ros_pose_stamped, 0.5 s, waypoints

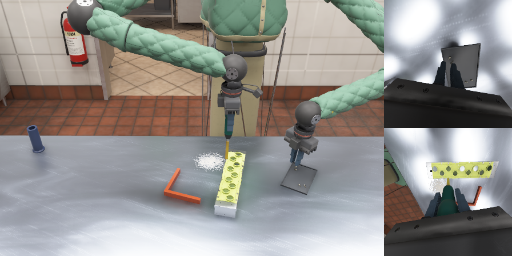R 621 -107 217, 1 0 -100, 100 -1 1, 34. L 604 151 43, 0 -5 -100, 78 62 -3, 13. Base. Camera 1617 -223 877, -83 -1 -56, -1 100 0
right_pose: {position: {x: 0.6208, y: -0.1071, z: 0.2172}, orientation: {x: 0.709, y: 0.705, z: 0.003, w: 0.001}}
right_gripper: {position: 0.0341}
left_pose: {position: {x: 0.6036, y: 0.1512, z: 0.0427}, orientation: {x: 0.434, y: 0.901, z: -0.021, w: 0.012}}
left_gripper: {position: 0.0125}
base: {forward: 0.0000, left: 0.0000, turn_left: 0.000}

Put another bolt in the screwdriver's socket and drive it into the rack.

right_pose: {position: {x: 0.6207, y: -0.1072, z: 0.2180}, orientation: {x: 0.709, y: 0.705, z: 0.003, w: 0.001}}
right_gripper: {position: 0.0000}
left_pose: {position: {x: 0.5997, y: 0.1562, z: 0.0322}, orientation: {x: 0.505, y: 0.863, z: -0.004, w: 0.001}}
left_gripper: {position: 0.0107}
